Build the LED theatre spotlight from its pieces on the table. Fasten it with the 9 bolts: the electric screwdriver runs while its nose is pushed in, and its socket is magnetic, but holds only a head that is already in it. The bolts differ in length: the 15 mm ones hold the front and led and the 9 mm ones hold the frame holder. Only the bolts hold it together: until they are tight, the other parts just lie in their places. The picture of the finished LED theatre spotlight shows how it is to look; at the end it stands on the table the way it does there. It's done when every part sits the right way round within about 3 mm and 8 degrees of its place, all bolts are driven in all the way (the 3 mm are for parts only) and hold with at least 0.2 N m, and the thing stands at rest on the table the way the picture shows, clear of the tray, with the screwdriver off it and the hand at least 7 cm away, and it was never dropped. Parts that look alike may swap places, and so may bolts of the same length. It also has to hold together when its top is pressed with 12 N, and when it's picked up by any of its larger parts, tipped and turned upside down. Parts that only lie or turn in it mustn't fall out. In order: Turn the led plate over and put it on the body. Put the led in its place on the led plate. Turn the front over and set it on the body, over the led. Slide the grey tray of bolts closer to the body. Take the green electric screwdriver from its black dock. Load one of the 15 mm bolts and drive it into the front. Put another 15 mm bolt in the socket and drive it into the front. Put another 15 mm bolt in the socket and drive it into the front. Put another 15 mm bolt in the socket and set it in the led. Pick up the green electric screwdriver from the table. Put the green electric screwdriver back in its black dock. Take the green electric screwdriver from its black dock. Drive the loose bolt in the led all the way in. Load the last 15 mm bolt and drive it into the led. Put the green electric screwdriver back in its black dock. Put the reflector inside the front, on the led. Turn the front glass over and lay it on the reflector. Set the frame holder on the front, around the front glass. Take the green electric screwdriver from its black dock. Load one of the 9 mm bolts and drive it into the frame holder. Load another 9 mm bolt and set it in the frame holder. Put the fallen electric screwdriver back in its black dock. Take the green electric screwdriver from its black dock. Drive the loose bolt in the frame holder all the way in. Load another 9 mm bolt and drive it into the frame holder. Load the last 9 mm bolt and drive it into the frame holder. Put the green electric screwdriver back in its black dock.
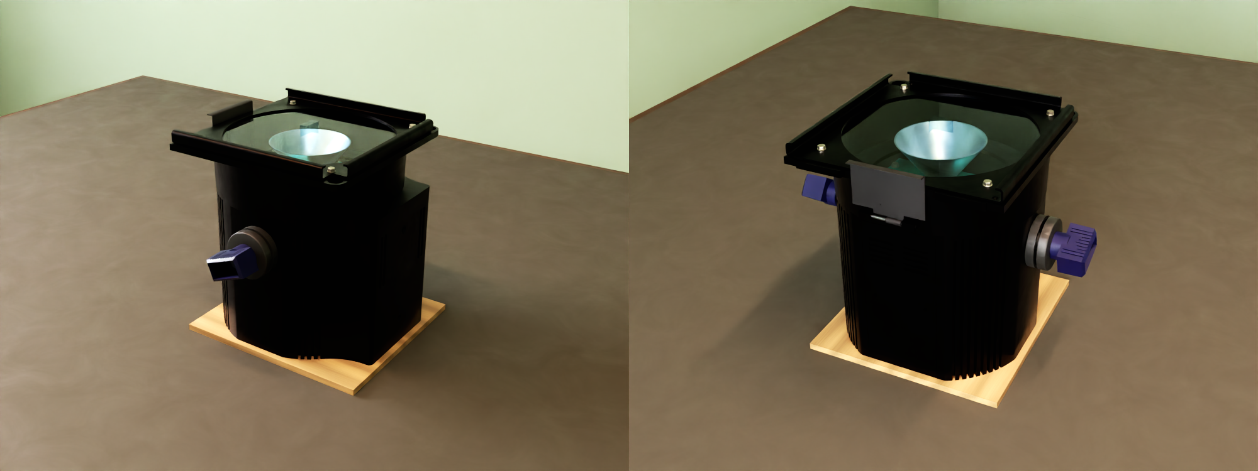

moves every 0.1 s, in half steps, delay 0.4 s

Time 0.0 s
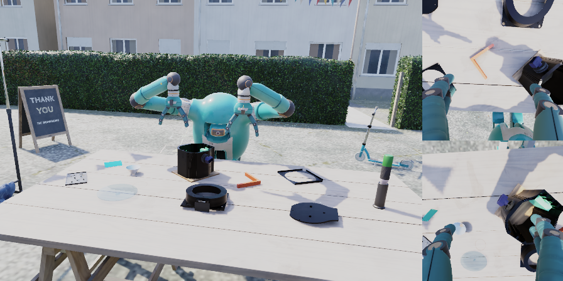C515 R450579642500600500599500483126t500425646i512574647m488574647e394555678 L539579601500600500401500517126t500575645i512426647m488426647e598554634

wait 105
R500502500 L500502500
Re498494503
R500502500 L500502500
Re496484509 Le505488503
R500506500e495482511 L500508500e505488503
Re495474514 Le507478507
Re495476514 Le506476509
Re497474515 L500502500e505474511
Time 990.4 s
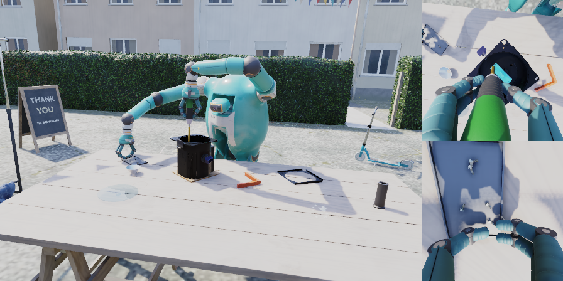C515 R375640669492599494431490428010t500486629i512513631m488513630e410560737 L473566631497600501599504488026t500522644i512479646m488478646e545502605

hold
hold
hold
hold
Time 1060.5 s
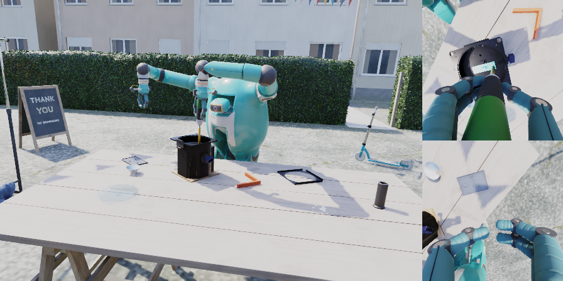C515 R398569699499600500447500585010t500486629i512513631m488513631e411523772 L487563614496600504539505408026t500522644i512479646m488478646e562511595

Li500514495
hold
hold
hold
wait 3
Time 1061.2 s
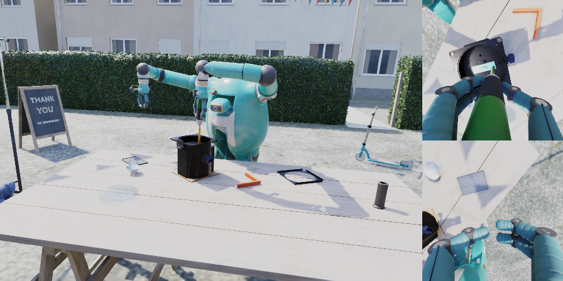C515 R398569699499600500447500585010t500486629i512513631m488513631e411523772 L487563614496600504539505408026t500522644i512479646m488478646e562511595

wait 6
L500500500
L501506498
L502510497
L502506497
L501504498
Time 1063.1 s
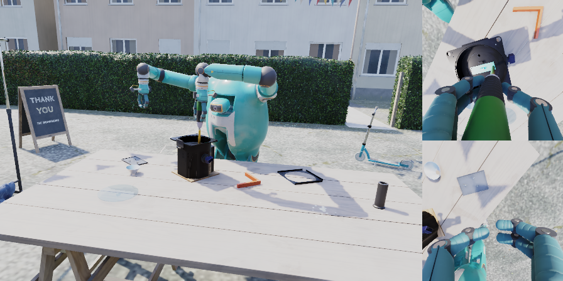C515 R398569699499600500447500585010t500486629i512513631m488513631e411523772 L487566614496600504539505408026t500522644i512479646m488478646e562513595

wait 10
Lt500480491
hold
hold
Lt500480492
hold
hold
hold
hold
hold
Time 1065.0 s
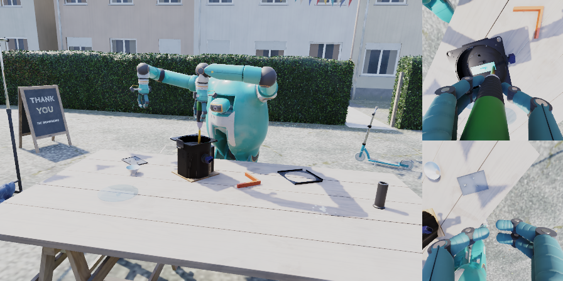C515 R398569699499600500447500585010t500486629i512513631m488513631e411523772 L487566614496600504539505408026t500521644i512478646m488478646e562513595

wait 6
L500498500
L500492500
L501492498
hold
hold
L500500500
L500502500
L500504500
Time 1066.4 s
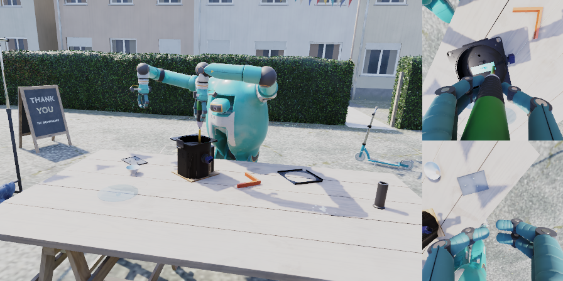C515 R398569699499600500447500585010t500486629i512513631m488513631e411523772 L487566614496600504539505408026t500521644i512478646m488478646e562512595

L500504500
L500506500
hold
hold
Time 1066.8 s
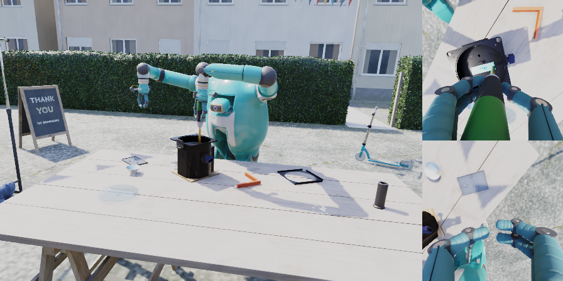C515 R398569699499600500447500585010t500486629i512513631m488513631e411523772 L487566614496600504539505408026t500521644i512478646m488478646e562512595

L501504498
hold
hold
hold
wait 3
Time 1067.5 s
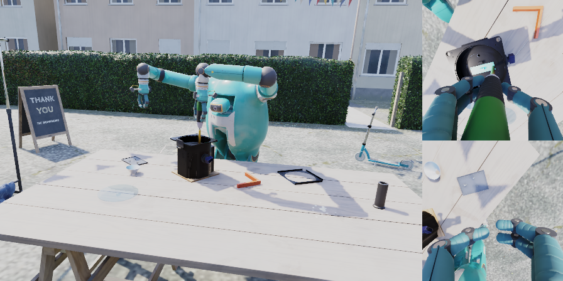C515 R398569699499600500447500585010t500486629i512513631m488513631e411523772 L487566614496600504539505408026t500521644i512478646m488478646e562513595

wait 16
L500500500
L500496500
L502494501
L502492501
hold
hold
L500502500
L499504502
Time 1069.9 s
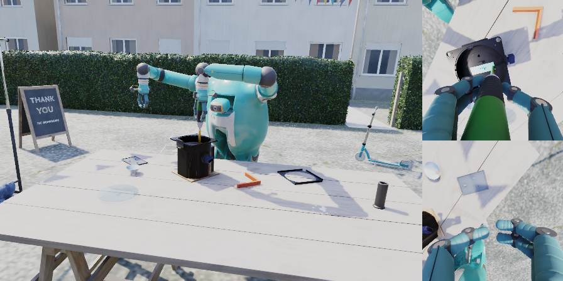C515 R398569699499600500447500585010t500486629i512513631m488513631e411523772 L488566614496600504539505408026t500521644i512478646m488478646e562513595

L500504503
L499504502
L500504500
hold
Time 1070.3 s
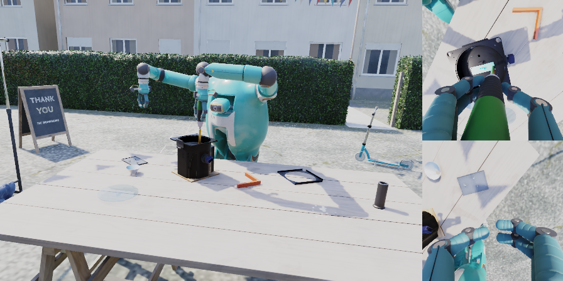C515 R398569699499600500447500585010t500486629i512513631m488513631e411523772 L488566614496600504539505408026t500521644i512478646m488478646e563513595

hold
hold
hold
hold
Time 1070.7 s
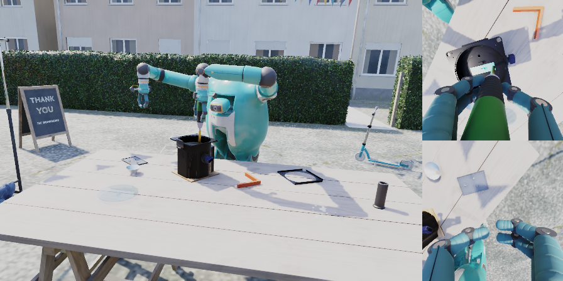C515 R398569699499600500447500585010t500486629i512513631m488513631e411523772 L488567614496600504539505408026t500521644i512478646m488478646e562513595

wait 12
Li500514496
hold
hold
Li500515495
hold
hold
hold
hold
hold
L500504500
L500508500
L502510501
L500508500
L500510500
L500512500
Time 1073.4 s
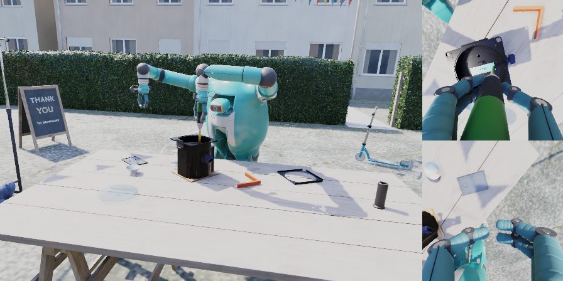C515 R398569699499600500447500585010t500486629i512513631m488513631e411523772 L488568614496600504539505408026t500521644i512478646m488478646e562513594

hold
L500508500
L500508500
hold
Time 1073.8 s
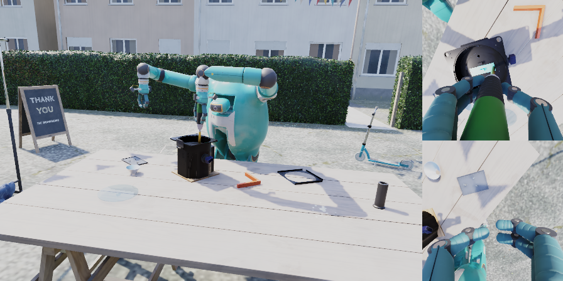C515 R398569699499600500447500585010t500486629i512513631m488513631e411523772 L488569614496600504539505408026t500521644i512478646m488478646e562514594

L501508498
hold
L500508500e500496500
hold
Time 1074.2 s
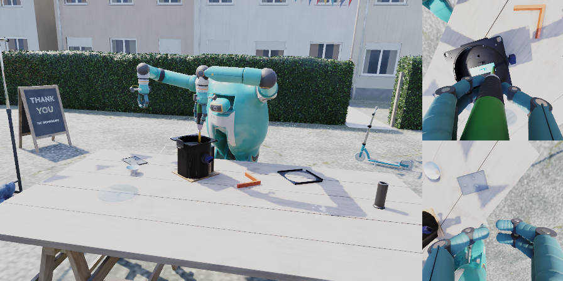C515 R398569699499600500447500585010t500486629i512513631m488513631e411523772 L487569614496600504539505408026t500521644i512478646m488478646e562515594

L502508501
hold
L500508500
hold
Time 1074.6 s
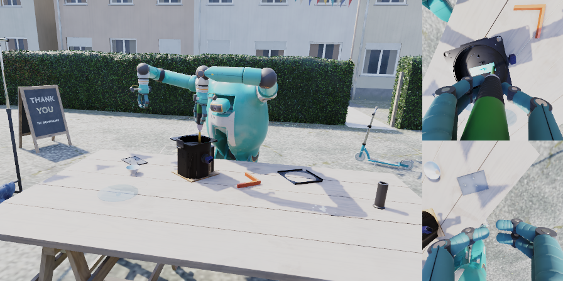C515 R398569699499600500447500585010t500486629i512513631m488513631e411523772 L487570614496600504539505408026t500521644i512478646m488478646e562514594

hold
hold
L501508498
hold
